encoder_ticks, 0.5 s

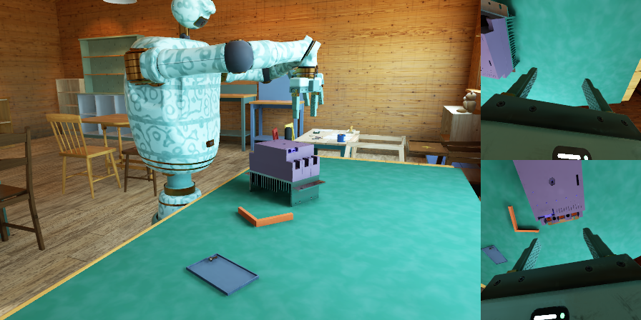R joints 99 0 -86 69 131 -117 -46, 500 42 316, -1 0 -100, 44 90 0, 80. L joints 77 73 -56 109 127 -118 49, 453 382 329, 17 -8 -98, 42 91 0, 85. Torso joints 358. Base. Camera 800 -1144 445, -41 88 -23, 91 41 -1
3179,2052,1070,2830,3541,716,1522,80,2920,2874,1407,3289,3496,709,2606,85,358,0,0,2048

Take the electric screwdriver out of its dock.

3180,2052,1070,2830,3541,716,1522,80,2859,2956,1420,3323,3483,759,2468,62,358,0,0,2048
